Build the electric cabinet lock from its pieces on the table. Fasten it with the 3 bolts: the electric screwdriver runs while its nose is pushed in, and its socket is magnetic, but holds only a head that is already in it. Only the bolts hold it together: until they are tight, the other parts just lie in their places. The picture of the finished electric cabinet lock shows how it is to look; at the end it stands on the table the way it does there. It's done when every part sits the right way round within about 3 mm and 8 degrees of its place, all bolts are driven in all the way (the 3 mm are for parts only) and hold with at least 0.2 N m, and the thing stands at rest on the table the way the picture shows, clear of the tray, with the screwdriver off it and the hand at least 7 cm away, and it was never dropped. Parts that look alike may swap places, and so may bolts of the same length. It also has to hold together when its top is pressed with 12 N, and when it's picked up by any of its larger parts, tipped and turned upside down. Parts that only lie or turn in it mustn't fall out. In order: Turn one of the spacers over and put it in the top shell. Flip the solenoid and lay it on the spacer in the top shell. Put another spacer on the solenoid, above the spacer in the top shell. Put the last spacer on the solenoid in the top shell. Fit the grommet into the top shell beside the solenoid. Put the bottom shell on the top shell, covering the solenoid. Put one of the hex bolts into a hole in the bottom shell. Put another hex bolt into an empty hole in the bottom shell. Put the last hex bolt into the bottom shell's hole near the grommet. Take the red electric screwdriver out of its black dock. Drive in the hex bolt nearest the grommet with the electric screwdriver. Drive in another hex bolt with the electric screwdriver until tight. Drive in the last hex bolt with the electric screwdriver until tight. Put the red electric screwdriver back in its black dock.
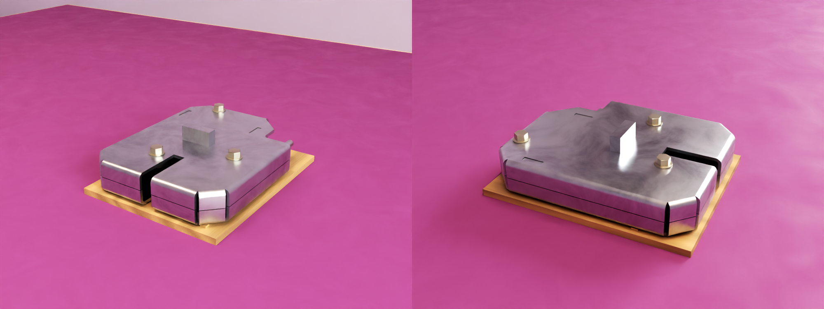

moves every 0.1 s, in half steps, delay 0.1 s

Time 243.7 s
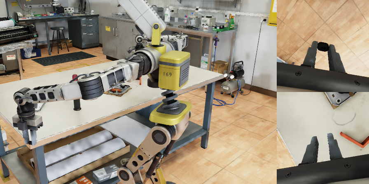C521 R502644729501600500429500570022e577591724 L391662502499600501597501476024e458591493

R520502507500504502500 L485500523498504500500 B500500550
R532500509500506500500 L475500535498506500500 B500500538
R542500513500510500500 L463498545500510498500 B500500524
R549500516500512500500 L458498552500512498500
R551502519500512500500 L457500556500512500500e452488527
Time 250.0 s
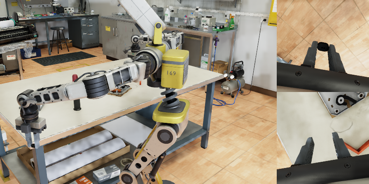C521 R497644726502600498428503569044e568587725 L394662502498600500596502474024e464589488

R447486443477512487500 L525480588502550508500
R441486439477512485500 L525480592501552510500
R441490437475512485500 L525482592499552510500
R443490439475512487500 L523484591501552510500
R447488441475512487500 L521486593501554510500
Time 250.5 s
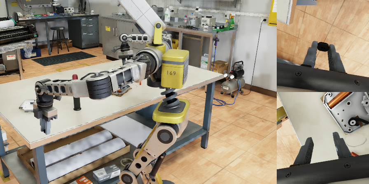C521 R482640708514596474439529574044e543592731 L401656527488599503571511430024e467588487

R445486439475512487500 L523486593502554508500
R444486435477512487500 L525486596499552510500
R444488435477512487500e430506490 L525486596501552510500e471488520
R444488435475514487500 L525486596501552510500
R441488437475514487500 L529484596501552510500
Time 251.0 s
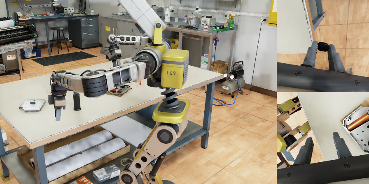C521 R466636691522585451453553571044e524595729 L408652553483598511527516405024e460586491

R441486437477512487500 L533484596499552510500
R441482437477512487500 L531482594499552510500e460486538
R442480435475512487500e439510475 L529484594501554510500
R444480435475512487500 L527480594501554510500
R444482435477514487500 L531480594501552510500
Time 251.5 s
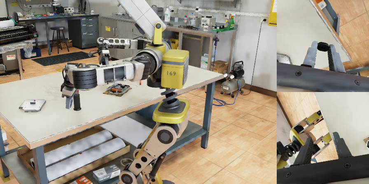C521 R450632674525567431469574560044e506598722 L416647579481596520476516404024e449583502

R443486437477514487500 L531484592501552510500
R441484439475512487500 L529486592501552510500
R439482440475512487500 L527482594501552510500e460484566
R443486441477512487500 L525478596501552510500
R459494444483510489500 L525480596501552510500
